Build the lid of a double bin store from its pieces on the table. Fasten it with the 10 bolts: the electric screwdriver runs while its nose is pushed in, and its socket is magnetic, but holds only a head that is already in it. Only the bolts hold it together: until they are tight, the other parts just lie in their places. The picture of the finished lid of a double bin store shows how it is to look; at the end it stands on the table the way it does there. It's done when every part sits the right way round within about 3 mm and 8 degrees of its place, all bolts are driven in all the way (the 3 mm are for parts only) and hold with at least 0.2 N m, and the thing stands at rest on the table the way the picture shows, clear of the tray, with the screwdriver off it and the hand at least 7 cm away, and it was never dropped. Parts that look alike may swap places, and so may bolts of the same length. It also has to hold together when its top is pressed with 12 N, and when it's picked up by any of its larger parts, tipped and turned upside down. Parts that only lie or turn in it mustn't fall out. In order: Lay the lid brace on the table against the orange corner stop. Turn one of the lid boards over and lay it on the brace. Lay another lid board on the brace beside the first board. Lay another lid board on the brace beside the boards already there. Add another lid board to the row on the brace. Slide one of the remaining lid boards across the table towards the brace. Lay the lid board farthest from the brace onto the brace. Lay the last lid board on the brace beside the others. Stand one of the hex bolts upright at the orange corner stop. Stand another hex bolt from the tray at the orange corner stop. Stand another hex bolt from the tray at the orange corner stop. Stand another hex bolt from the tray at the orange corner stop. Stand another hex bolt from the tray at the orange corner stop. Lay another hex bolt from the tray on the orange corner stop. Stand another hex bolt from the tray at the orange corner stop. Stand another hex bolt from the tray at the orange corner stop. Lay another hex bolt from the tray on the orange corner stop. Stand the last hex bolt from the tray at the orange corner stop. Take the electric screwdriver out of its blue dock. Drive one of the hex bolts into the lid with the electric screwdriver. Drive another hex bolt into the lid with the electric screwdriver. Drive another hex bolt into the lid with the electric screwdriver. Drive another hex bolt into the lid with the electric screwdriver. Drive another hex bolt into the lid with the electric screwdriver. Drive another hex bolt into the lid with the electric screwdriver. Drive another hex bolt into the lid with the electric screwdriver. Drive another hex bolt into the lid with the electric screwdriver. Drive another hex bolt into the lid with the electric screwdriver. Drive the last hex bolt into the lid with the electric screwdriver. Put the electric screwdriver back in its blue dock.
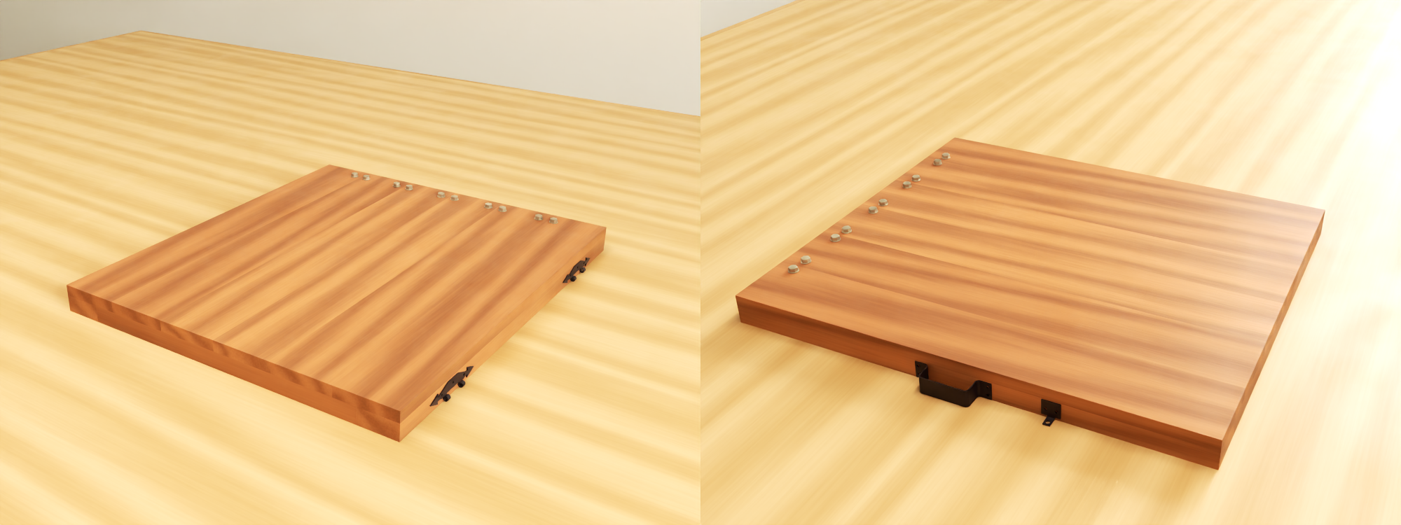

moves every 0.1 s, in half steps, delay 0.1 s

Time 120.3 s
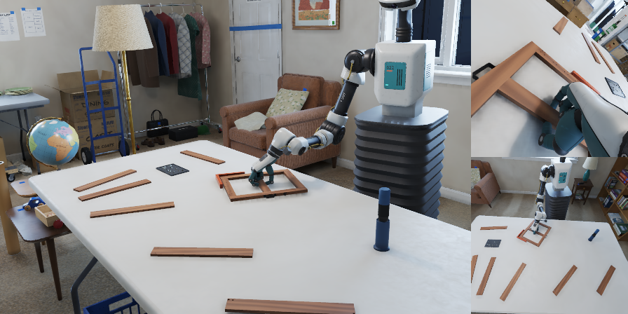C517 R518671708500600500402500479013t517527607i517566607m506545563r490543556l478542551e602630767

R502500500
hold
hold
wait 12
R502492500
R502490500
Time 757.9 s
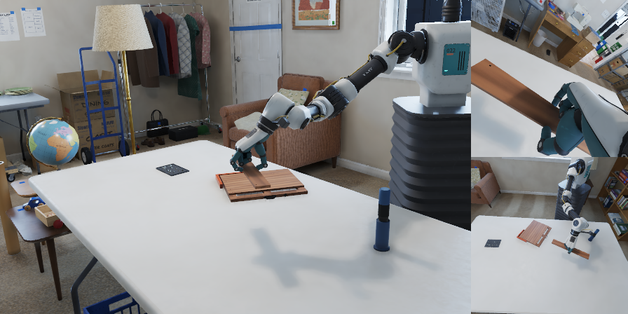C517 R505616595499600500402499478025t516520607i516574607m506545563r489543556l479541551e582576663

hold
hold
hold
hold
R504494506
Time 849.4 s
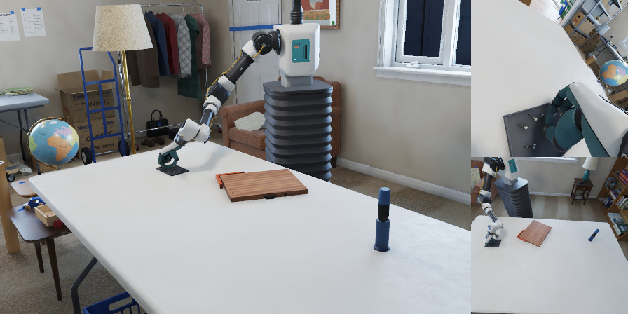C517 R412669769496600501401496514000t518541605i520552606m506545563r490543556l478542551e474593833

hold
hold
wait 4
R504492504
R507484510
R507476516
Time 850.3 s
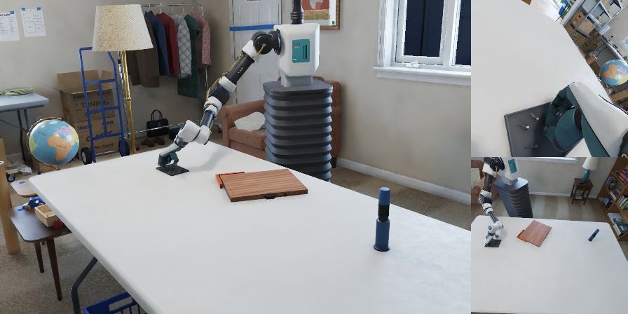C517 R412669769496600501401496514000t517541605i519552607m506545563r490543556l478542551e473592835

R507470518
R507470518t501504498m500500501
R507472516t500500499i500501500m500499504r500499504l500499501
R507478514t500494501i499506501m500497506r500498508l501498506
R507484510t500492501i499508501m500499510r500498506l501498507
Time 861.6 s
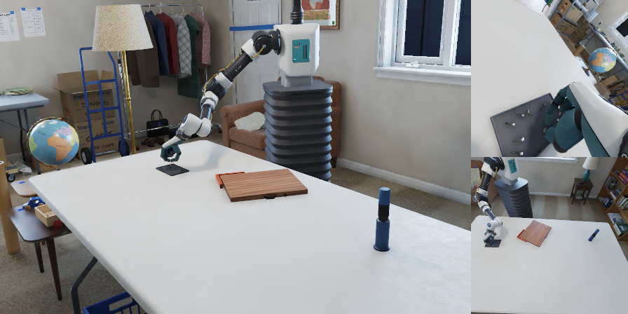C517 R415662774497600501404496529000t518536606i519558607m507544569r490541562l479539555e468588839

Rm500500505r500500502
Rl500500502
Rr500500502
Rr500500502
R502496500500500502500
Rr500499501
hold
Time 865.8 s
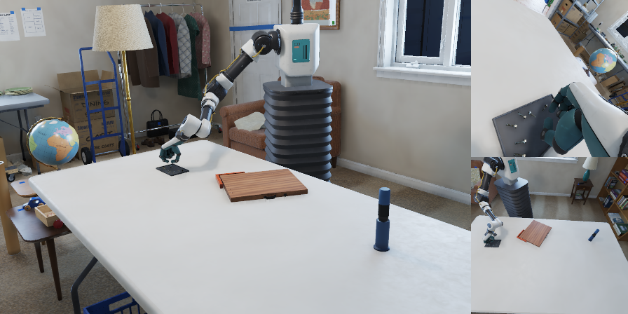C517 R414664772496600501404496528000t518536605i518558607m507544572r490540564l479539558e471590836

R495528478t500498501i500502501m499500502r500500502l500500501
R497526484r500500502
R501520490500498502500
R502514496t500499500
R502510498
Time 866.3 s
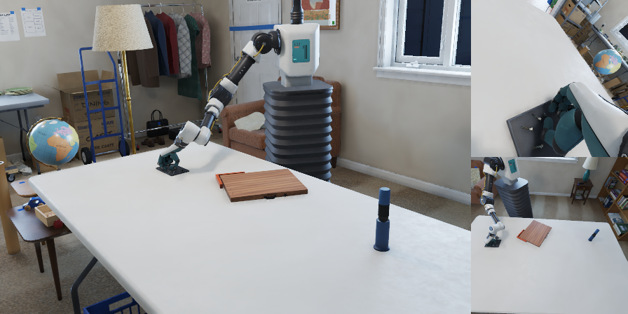C517 R413671768496600501404496526003t518534606i518560608m506544574r490540566l479539559e477595828

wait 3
Rt500500501
hold
Ri499500500
Rt500499501
hold
Rt500502499i500497499m500500499r500500499
Rt501504498i501495498m500500497r500500497l500500498
Rt501506498i501494498l501500497
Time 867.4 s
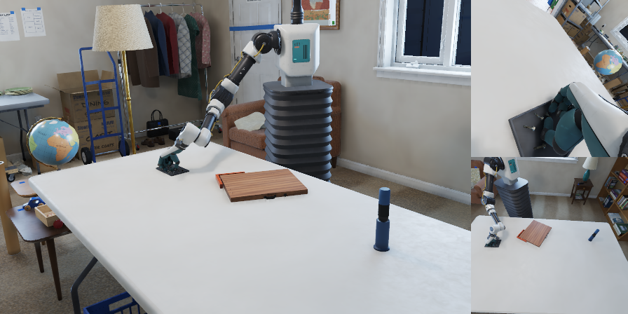C517 R413671768496600501404496526000t518536605i518558607m506544573r490540565l479539559e478595828

R502490500m500500497r500500497
R502496500t500503499m500500497r500500497l501501497
Rt500502499i500498499m500500497r500500497
R502494500t500502500i500498500m500500497r500500497l500500498
R502492500m500500497r500500497l500500498
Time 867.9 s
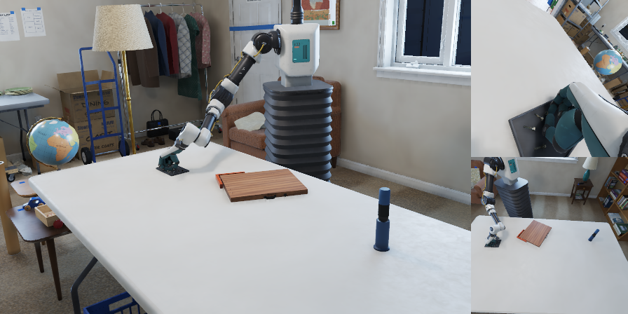C517 R413671768496600501404496526000t518541603i519554606m506544568r490540560l479540555e477595828

Rt500500501i500499500m500500497r500501498
Rt500501500i500498500m500501498l500501499
Ri500499500r500502499
Rt500500501i500500501
Rt499497502i499502501m500499502r500501502l500500502
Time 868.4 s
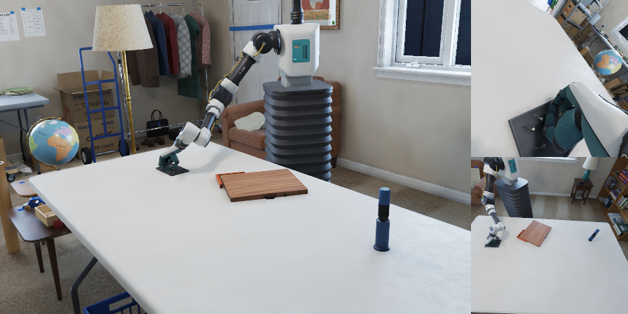C517 R413671768496600501404496526000t518541604i519554607m506545565r490542558l479540553e477595828

Rm500499505r500499504l500499503
Rt499500501i500499500m500499505r500499505l500499504
R502498502t500504498i500496498m500500503r500499502l500500502
Rt501507497i501494497m500501498r499501498l500501498
R502496500m500500497r499500497l501501498
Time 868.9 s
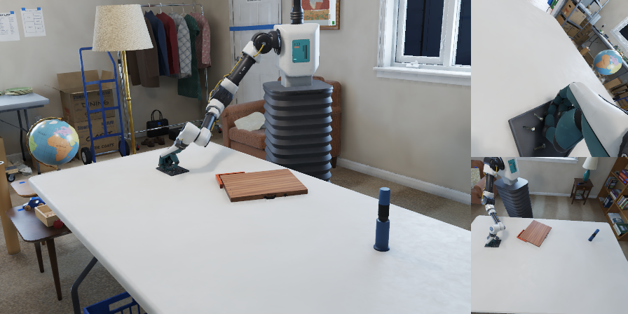C517 R413671768496600501404496526000t517540606i519554607m506544569r490541562l478540556e477595828

Rm500500497r500500497l501501498
R502496500m500500497r500501497l500501498
Rm500500497r500501497
Rl500500498
Rt500502499i500499500m500501499r500501499
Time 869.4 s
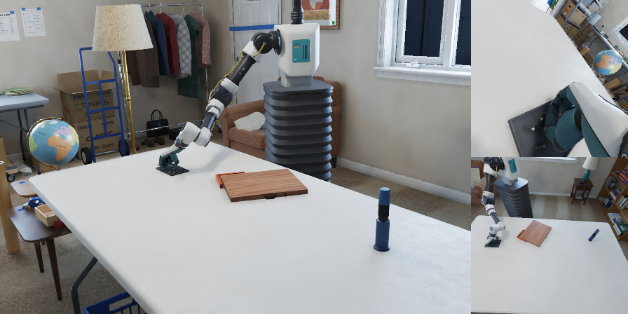C517 R413671768496600501404496526000t518541605i519552606m506544564r490542557l478541553e477595828

Ri500498500m500501501
Rt500503499m500501501
Rt500502499r500500501
Rm500500501l500500501
Rr500499502
Rm500499502l500500502
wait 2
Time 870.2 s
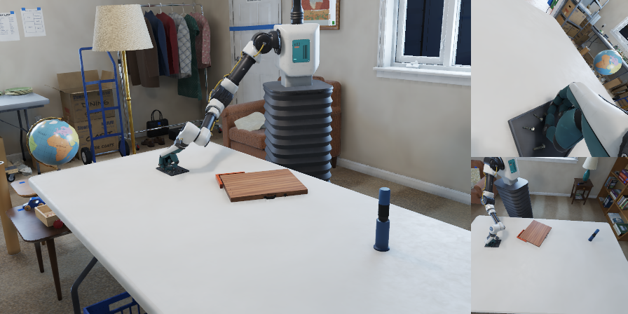C517 R413671768496600501404496526000t517541605i519553607m506544567r490542559l478541554e477595828

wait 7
R502496500i500499499r500500501l501499501
R502494500t501498500i500502500m500500502r500500502l501499502
R502490500t500494501i499506501m500498504r500498504l501499504
R502484500t500493501i499507501m500500507r500497504l500499504
R502480502r500498503l500499504
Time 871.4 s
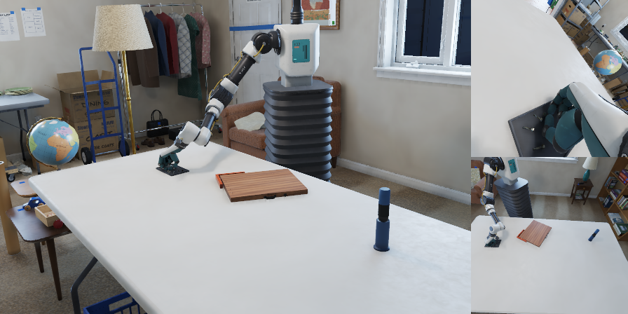C517 R413669768496600501404496526000t518537606i518558607m506542571r490540563l479540558e476595829

R502478502r500500502l500500502
R504476504l500500501
R509476511r500501501
R511476519r500501501
R514478523
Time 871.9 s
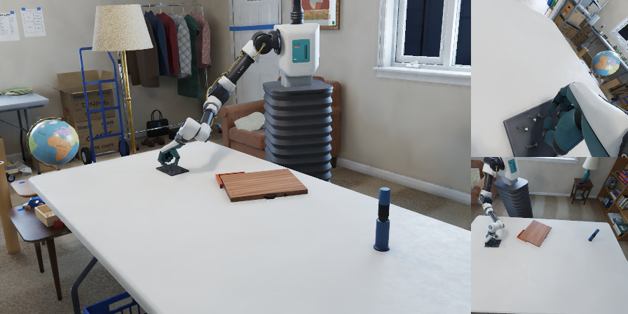C517 R414665770496600501404496526003t517534606i518560608m506543574r490540565l478539560e472592834

R513480519t500499500
R511486515500500498500
R507488510
hold
hold
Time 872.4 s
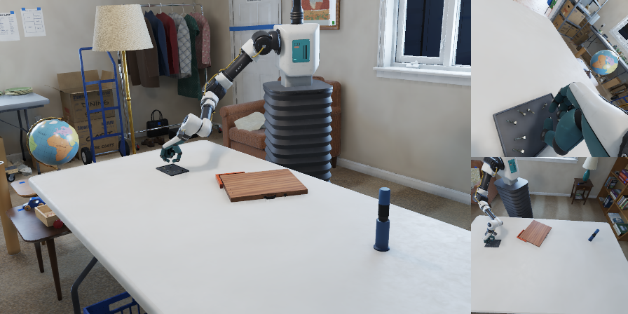C517 R416662773496600501404496526004t517533606i518560608m506543574r490540566l478539560e468588839

hold
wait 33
R496490496
R483482491
R465478482500494500500
R446480473500486500500t500501500
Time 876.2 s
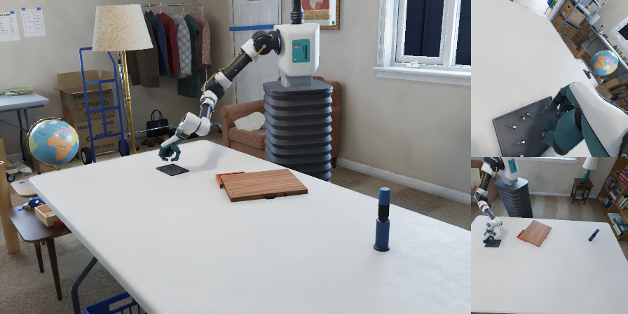C517 R412660772497600501403497525004t517533606i518560608m506543574r490540566l478539560e467586837

R430482467500474500500
R418484465500462502500
R420486471500450502500
R429488481500440502500
R460490497498436502500
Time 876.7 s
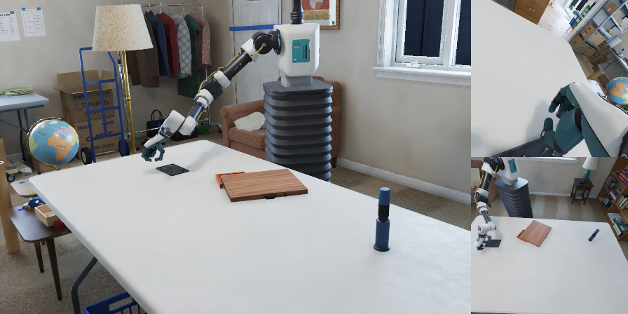C517 R393657764497600500401497490003t517534606i518560608m506543574r490540566l478539560e465583829

R493494514498434502500
R524496530498440502500
R545498541500448502500
R557502544500456500500
R561506542500464498500
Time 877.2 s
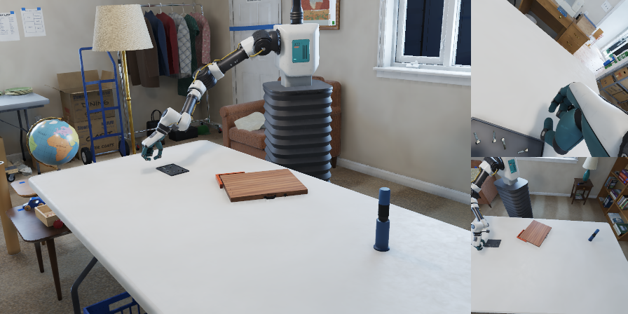C517 R399658771496600498418495443003t517534606i518560608m506543574r490540566l478539560e456569846

R563508542500468498500
R559506538500474498500
R552506533500480498500
R542506527500488498500
R534508522500492498500
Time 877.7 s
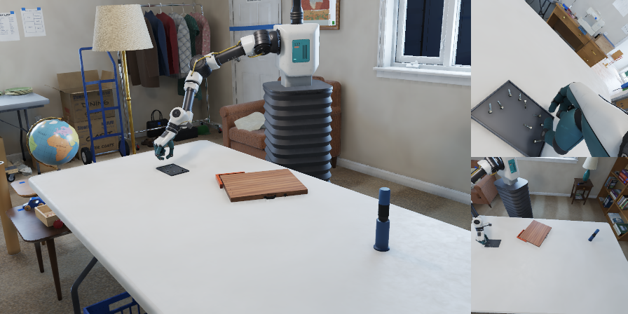C517 R410660779496600497429496429003t517534606i518560608m506543574r490540566l478539560e452558852

R523506515
R514504507
R508500503
hold
hold
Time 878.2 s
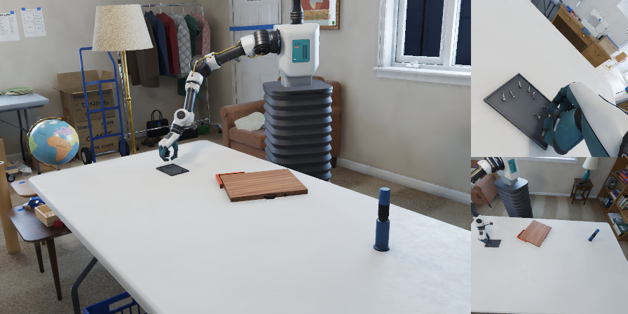C517 R413662781497600497430496428003t517534606i518560608m506543574r490540566l478539560e453559854

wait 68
R504500498
R508510493500498500500
R509520489
R509526489
R507526491
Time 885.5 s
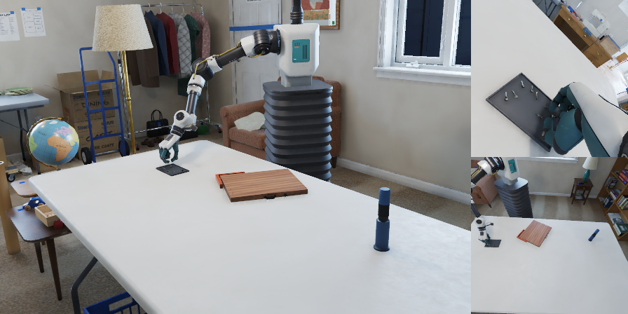C517 R413666779498600497431496428003t517534606i518560608m506543574r490540566l478539560e457568855

R508524493500498500500
R504518496
R504512498
R504504500
R504500500
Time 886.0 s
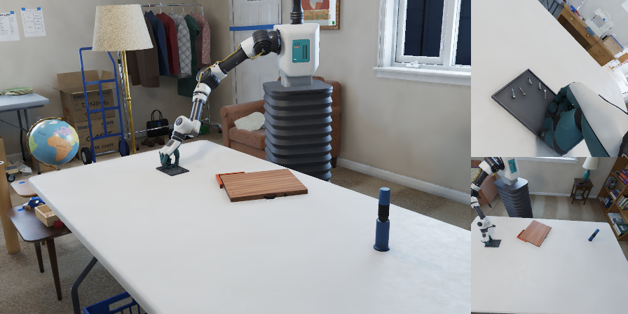C517 R414671778498600497432496427003t517534606i518560608m506543574r490540566l478539560e461576855

hold
Rt501499501
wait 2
Ri500500501
Rt501501501i500498501
Rt501501500i500499500
R504498502t501504498i501496498m500500498r500500498l500500498
R504496502t501506497i501495497m500500497r500500497l501500497
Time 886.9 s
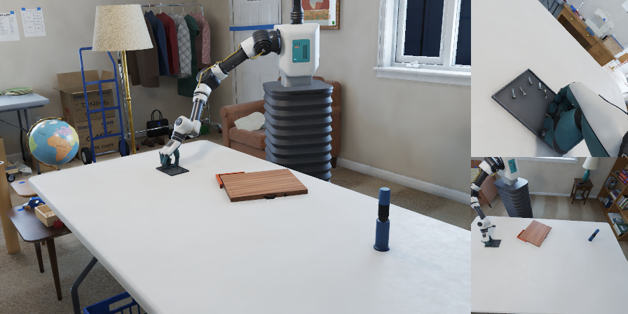C517 R414671778498600497432496427001t518535606i518559607m506543574r490540566l478539560e461576855

Rm500500497
Ri500497499m500500497r500500497l501501497
R504496500i500498500m500500497r500500497
Rt500502500m500500497l500500498
R502498500i501497499m500500497r500500497l500500498
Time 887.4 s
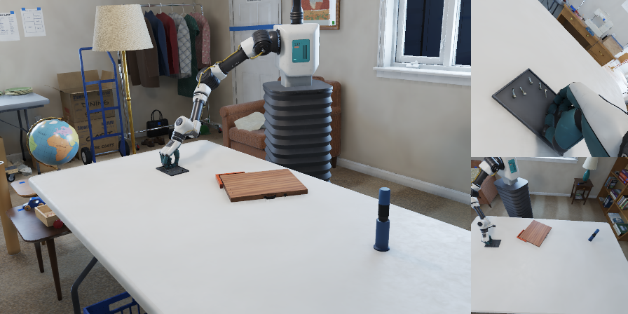C517 R414671778498600497432496427000t518540604i519555606m507543569r490540561l479540555e461576855

Rt500503499m500500497l500500498
Rt500503499i500497499m500500497r500501497l500501498
Ri500498500m500500497l500501498
R504498500t500502500
Rm500501498r499501499l500501499
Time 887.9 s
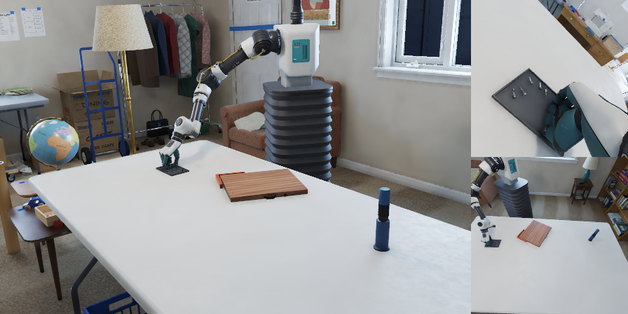C517 R414672778498600497432496427000t518541604i519554606m507544565r491541558l479541552e461576855

Rt500501500i500499500m500501500r499502499
Rt500503499i500497499
R502496502t500504498m500501500
Ri501496498
R502498500
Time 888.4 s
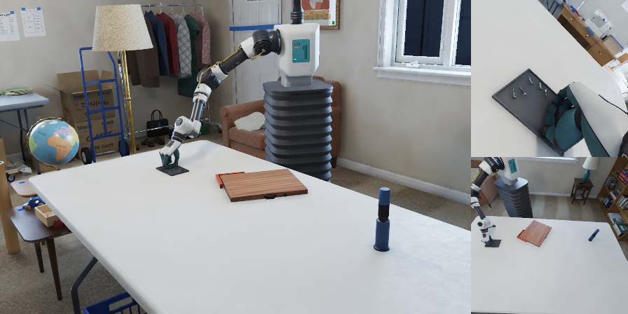C517 R414671778498600497432496427000t518541605i519554607m507545564r490543557l478542552e461576855

R504498500m500500499l500500499
Rr500501499
hold
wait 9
Rt501505498
R504494502
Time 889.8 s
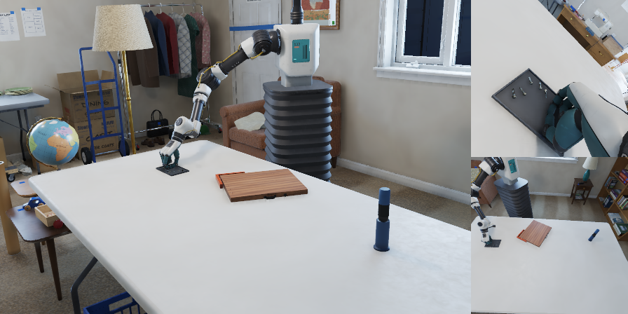C517 R414671778498600497432496427000t518541605i519554606m507545563r490543556l478542551e461576855

R504488502
R502484500
R502478498
R502476500
R504470498
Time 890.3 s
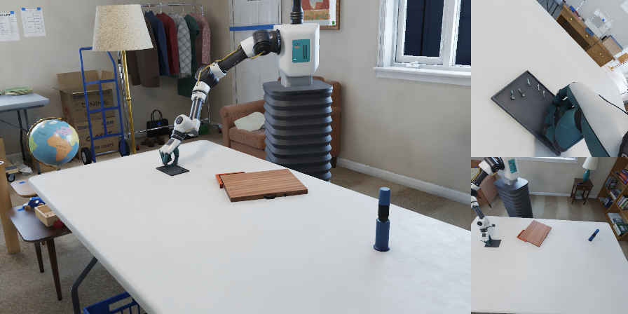C517 R414668778498600497432496427000t518541605i519554607m507545563r490543556l478542551e459572855

R508464493
R521460483502502500500
R538458469502504500500
R553460454500510500500
R564464442500516500500
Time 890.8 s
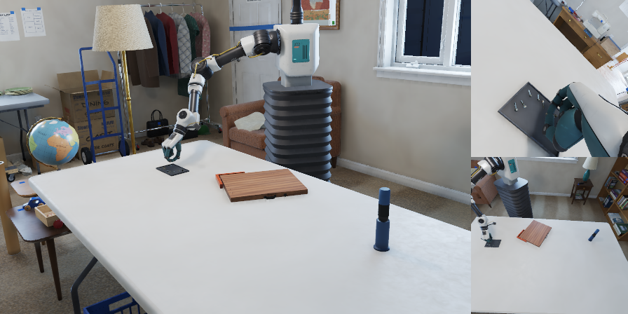C517 R422659771497600497428496431000t518541605i519554607m507545563r490543556l478542551e453561852

R572470431500520500500i500496498
R576478431502522500500
R577484429502522500500
R575488427502524500500
R575492423500524502500
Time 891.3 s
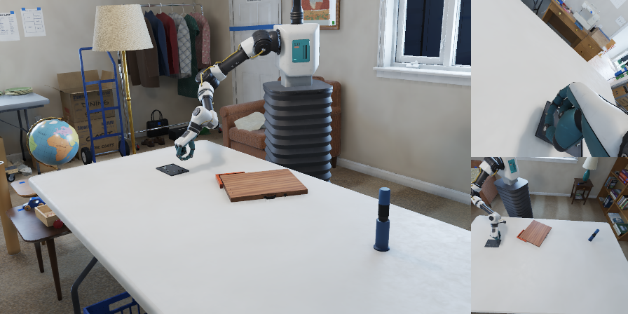C517 R438655755497600498417497444000t518541605i519554607m507545563r490543556l478542551e465583847

R575496423500526502500
R577498423500526500500
R575498425500526500500i501495498
R573500427500524500500
R570502433500522502500
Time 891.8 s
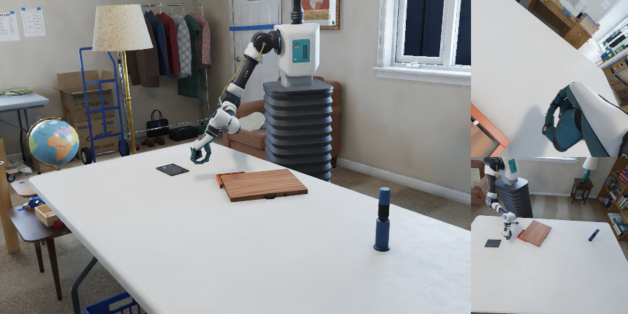C517 R457655736497600499407497464000t518541605i519554607m507545563r490543556l478542551e492605827

R566504438500520502500t501505497
R560506444500518500500
R551508451500516500500
R543510459500514500500
R538512467500510502500
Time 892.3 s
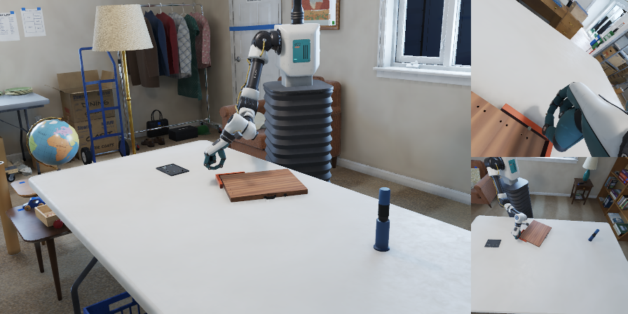C517 R471658722497600500402497478000t518541605i519553607m507545563r490543556l478542551e511606808

R532514476
R525514482500504500500
R515512489
R508506495
hold
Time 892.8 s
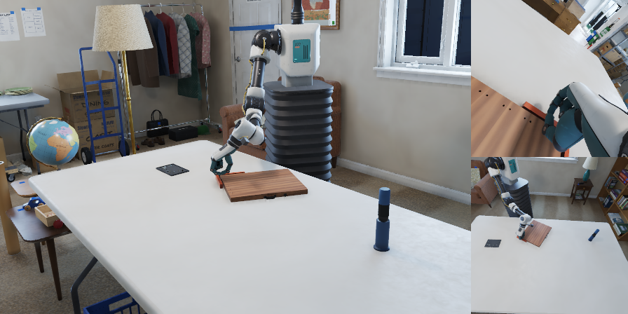C517 R476662718497600501402497482000t518541605i519553607m507545563r490543556l478542551e516605802

hold
hold
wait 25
Ri501496498
hold
hold
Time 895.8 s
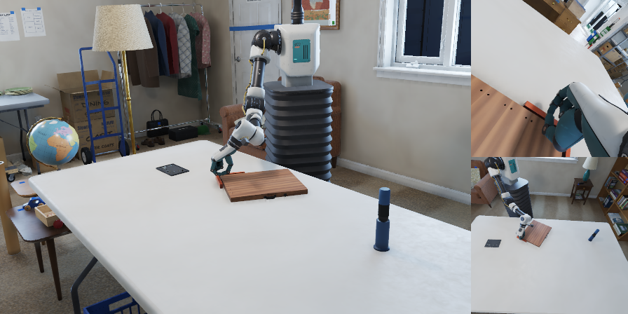C517 R476662718497600500402497481000t518541605i520553607m507545563r490543556l478542551e517605802

hold
hold
Rt501506496
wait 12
R502500502t501505497i500497499
R500506504498498500500
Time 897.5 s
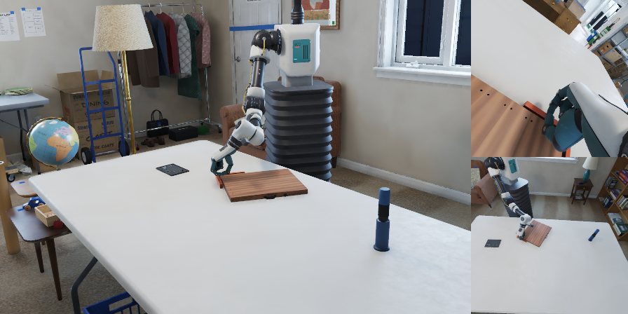C517 R476662718497600500402497481000t519541605i520553607m507545563r490543556l478542551e517605802

R500514504
R498516504498500502500
R500512502i500498499
R502508502498500500500
R502504502
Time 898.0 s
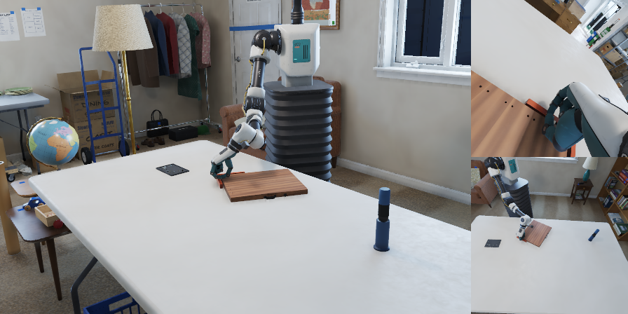C517 R476666718496600499402496481000t519541605i519554607m507545563r490543556l478542551e517605802

R500502502
R500498502t500504497
hold
hold
hold
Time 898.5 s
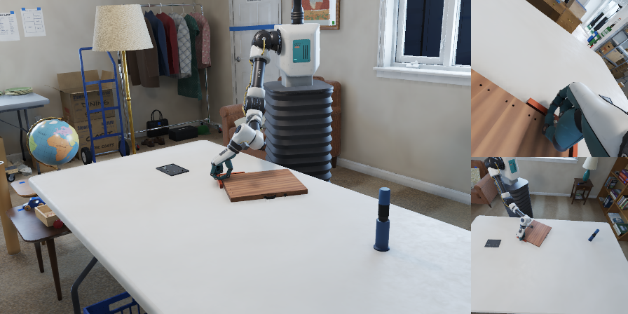C517 R476666718496600499402496481000t518541605i519554607m507545563r490543556l478542551e517605802

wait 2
Rt500503498
Rt500501500i500499500
Rt500499500i500501500
Rt500498500i500502500
hold
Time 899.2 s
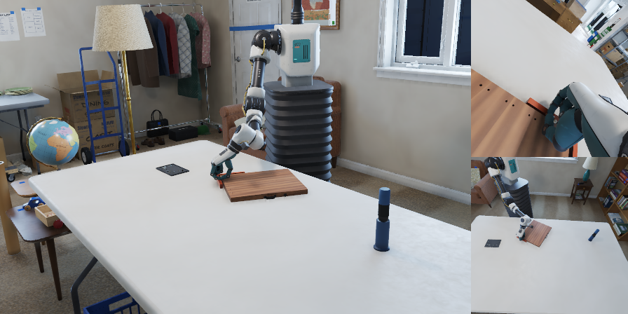C517 R476666718496600499402496481000t518540606i519554607m507545563r490543556l478542551e517605803

Rt500498500m500499504r500499502l500499501
Ri500501500m500498507r500498506l501498505
Rt499498501m500498508r500499504l500499504
Rm500500506r500498506l501498504
R504496502m500501505r500499505l501499505
